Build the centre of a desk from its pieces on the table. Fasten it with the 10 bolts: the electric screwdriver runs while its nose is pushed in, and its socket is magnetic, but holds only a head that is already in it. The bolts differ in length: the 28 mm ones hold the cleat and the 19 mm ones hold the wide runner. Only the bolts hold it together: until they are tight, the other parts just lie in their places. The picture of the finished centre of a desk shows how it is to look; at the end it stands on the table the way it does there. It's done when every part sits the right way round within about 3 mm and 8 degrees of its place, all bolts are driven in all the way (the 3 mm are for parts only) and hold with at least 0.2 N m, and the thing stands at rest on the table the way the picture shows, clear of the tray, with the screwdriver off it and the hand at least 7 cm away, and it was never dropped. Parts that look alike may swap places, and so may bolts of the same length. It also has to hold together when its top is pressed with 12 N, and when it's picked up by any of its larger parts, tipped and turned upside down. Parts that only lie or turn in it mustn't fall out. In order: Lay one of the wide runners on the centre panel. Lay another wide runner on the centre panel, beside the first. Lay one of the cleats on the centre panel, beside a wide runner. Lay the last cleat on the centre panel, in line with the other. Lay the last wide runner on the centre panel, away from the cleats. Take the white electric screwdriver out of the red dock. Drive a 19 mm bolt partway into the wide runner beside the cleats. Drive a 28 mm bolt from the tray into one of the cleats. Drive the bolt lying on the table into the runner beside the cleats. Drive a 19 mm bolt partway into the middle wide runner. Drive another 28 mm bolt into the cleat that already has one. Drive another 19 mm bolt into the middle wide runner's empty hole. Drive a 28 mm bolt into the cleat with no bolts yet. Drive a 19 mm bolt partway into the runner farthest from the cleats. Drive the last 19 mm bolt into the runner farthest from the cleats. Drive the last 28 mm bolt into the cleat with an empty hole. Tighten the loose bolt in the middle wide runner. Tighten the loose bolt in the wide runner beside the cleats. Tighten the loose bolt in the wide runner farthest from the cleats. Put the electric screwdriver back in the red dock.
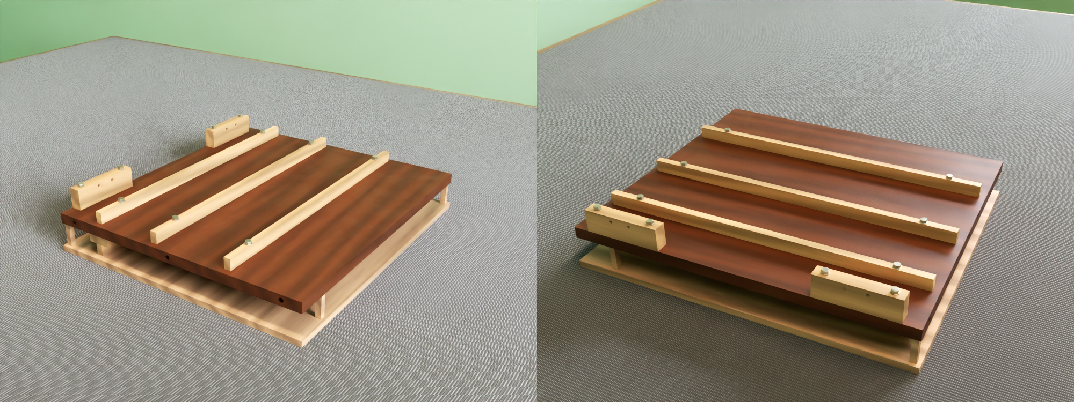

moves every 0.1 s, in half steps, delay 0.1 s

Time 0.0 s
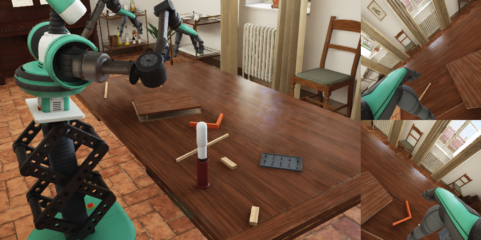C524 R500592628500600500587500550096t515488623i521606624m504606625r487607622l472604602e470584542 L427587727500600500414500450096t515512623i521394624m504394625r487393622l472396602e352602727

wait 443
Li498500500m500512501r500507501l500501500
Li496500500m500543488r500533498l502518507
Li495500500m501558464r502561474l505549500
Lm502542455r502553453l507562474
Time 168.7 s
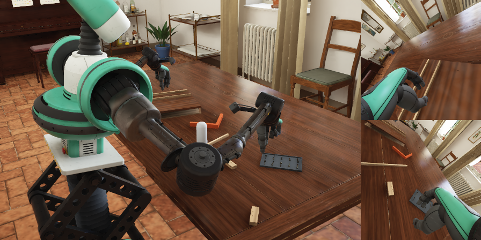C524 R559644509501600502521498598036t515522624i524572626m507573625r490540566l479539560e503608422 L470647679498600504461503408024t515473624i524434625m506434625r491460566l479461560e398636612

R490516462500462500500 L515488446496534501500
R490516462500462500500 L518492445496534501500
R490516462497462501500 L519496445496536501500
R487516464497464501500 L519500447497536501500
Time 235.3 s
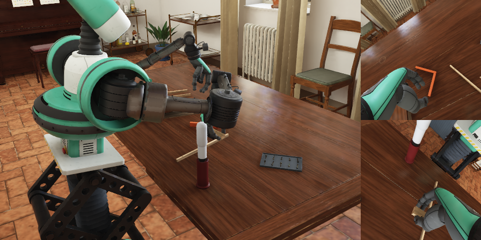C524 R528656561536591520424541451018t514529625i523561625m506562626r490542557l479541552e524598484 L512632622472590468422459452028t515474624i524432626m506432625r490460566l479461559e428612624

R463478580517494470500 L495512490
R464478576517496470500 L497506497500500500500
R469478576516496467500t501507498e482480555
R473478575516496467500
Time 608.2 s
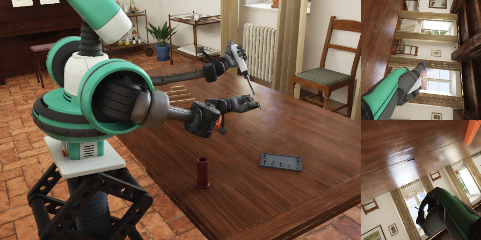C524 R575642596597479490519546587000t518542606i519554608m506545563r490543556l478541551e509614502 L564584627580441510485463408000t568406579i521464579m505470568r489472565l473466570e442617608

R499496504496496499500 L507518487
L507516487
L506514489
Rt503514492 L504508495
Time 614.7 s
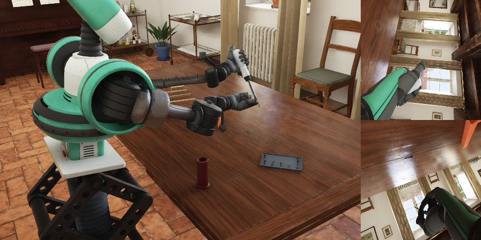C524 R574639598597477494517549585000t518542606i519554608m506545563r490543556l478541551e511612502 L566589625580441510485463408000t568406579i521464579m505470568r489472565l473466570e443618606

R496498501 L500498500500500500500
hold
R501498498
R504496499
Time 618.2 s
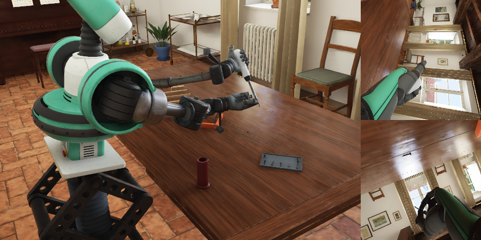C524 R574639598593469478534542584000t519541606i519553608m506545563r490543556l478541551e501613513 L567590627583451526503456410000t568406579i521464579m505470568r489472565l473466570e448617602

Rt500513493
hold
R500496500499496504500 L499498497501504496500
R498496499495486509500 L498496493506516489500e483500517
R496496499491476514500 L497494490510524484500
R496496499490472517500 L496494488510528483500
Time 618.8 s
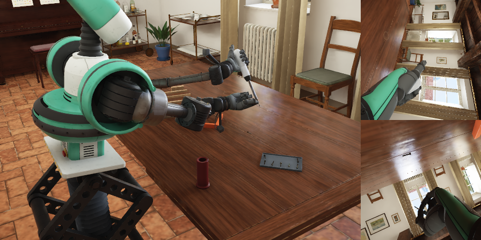C524 R574639598594472482529545585000t519541606i519553608m506545563r490543556l478541551e504613509 L566590626582448521497458409000t568406579i521464579m505470568r489472565l473466570e446617603

R499496497490472517500 L496494486510528483500
R498494499490472517500 L496496488510528483500
R498494499490472517500 L493496491511528481500
R498494499490472517500e534474459 L491496490511528481500
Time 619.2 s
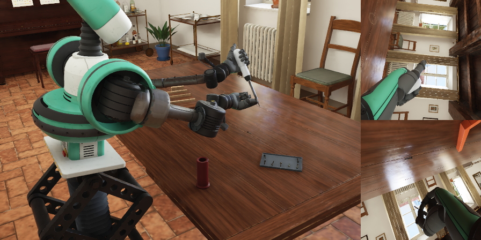C524 R574639598598483504506554584000t519541606i519553608m506545563r490543556l478541551e514612497 L566588623578437500474468409000t568406579i521464579m505470568r489472565l473466570e441618608

R498492499491478514500 L493498491509522486500
R498494499495488507500 L496500494505512493500
L499500497
hold
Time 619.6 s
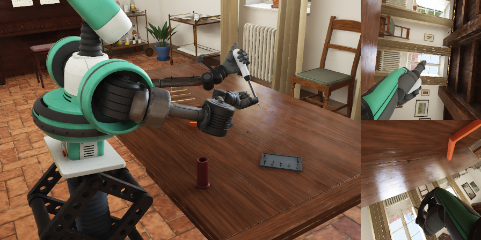C524 R573639599598493520488558580000t519541606i519553608m506545563r490543556l478541551e519608490 L564587621570430484457476413000t568406579i521464579m505470568r489472565l473466570e439617610

hold
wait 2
R500500500
R500500500501504496500 L500500500499494502500
R500502500505514493500 L501500503495486507500e506500496
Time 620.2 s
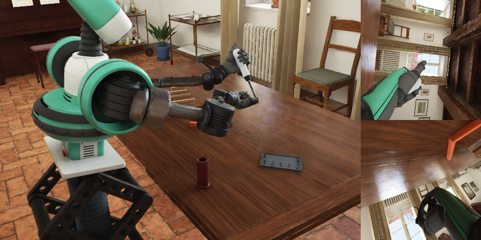C524 R573639599598493520488558580000t519541606i519553608m506545563r490543556l478541551e519608490 L564588621570430484457476413000t568406579i521464579m505470568r489472565l473466570e439617610

R500500500508520490500 L502500505492480512500
R499500502509522486500 L502500507491478514500
R500500500506518489500 L502498505494482511500
R498500499504510495500 L501498503
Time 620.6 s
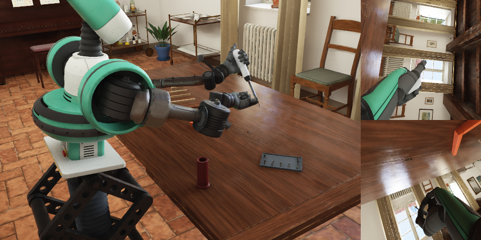C524 R574639599599485508502555584000t519541606i519553607m506545563r490543556l478541551e515611495 L565588623576435497470470410000t568406579i521464579m505470568r489472565l473466570e440618608

R499498497 L500496500499498502500
hold
hold
Rt499513492
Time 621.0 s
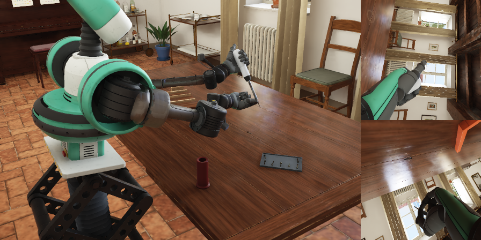C524 R574639598598483503506553585000t519541606i519553608m506545563r490543556l478541551e514612497 L565589623577437500474468409000t568406579i521464579m505470568r489472565l473466570e441618608

R501502498
R501504496
R505506493501504496500 L498498499
R505508493502508494500
R501508496505512493500 L500498500497494503500
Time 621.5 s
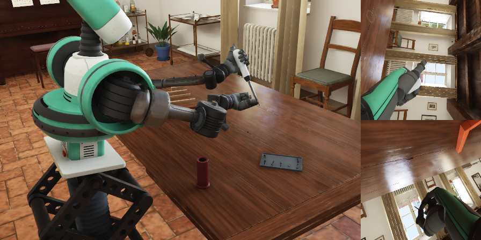C524 R574640598598482502508553585000t518541606i519553608m506545563r490543556l478541551e514612497 L565589623577437500474468409000t568406579i521464579m505470568r489472565l473466570e441618608

R501504498505512491500 L502496501496490505500
R498500499504508495500 L502496501495488507500
L499498502494488506500
L500498500496492505500
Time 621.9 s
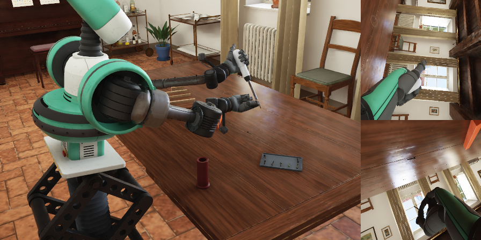C524 R575641597597477494516550585000t518541606i519553608m506545563r490543556l478541551e510614501 L565589624579439506480465408000t568406579i521464579m505470568r489472565l473466570e442618606

hold
R500498500
hold
hold
hold
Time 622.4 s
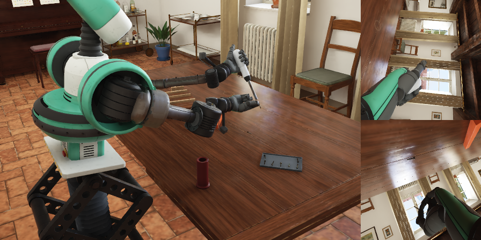C524 R575641597597478494517550585000t518541606i519553608m506545563r490543556l478541551e510614501 L566589624580441510484464408000t568406579i521464579m505470568r489472565l473466570e443618606

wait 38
R497496501
R495494502
R494494504
R494494506
hold
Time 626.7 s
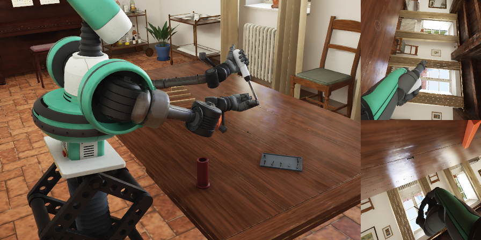C524 R574640598597478494517550585000t518541606i519553608m506545563r490543556l478541551e510613502 L566589624580441510484464408000t568406579i521464579m505470568r489472565l473466570e443618606

R497496503
R496496499
R495494496
R499494496
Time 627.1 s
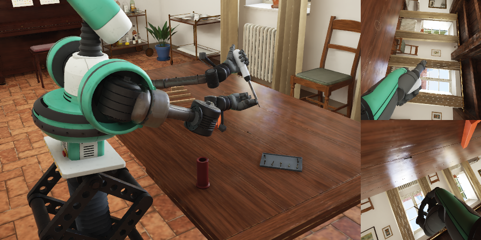C524 R573640598597478494517550585000t518541606i519553608m506545563r490543556l478541551e510613502 L566589624580441510484464408000t568406579i521464579m505470568r489472565l473466570e443618606

R503496499
R501498503
R495502502
R494500498
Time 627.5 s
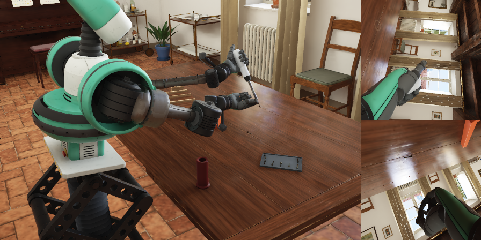C524 R574639598597478494517550585000t518541606i519553608m506545563r490543556l478541551e510613502 L566589624580441510484464408000t568406579i521464579m505470568r489472565l473466570e443618606

R498496495
R501496496
R502498501
R497500501
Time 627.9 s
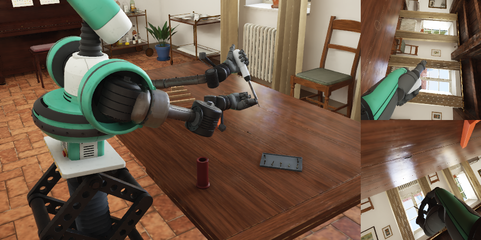C524 R573639598597478494517550585000t518541606i519553608m506545563r490543556l478541551e510613501 L566589624580441510484464408000t568406579i521464579m505470568r489472565l473466570e443618606

R496498499
hold
R503496499
R501498503
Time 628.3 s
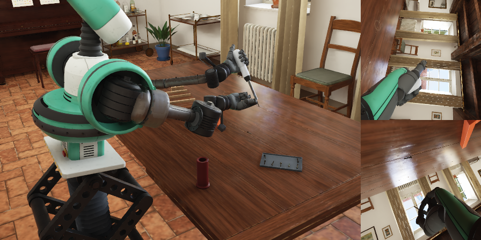C524 R573639598597478494517550585000t518541606i519553608m506545563r490543556l478541551e510613501 L566589624580441510484464408000t568406579i521464579m505470568r489472565l473466570e443618606

hold
R496498501
R497496497
R498496499
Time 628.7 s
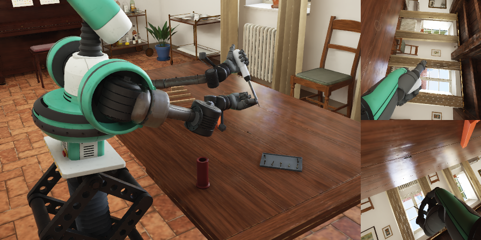C524 R573639598597478494517550585000t518541606i519553608m506545563r490543556l478541551e510613502 L566589625580441510484464408000t568406579i521464579m505470568r489472565l473466570e443618606

R499498502 L499498497498500499500
hold
R499498502
hold
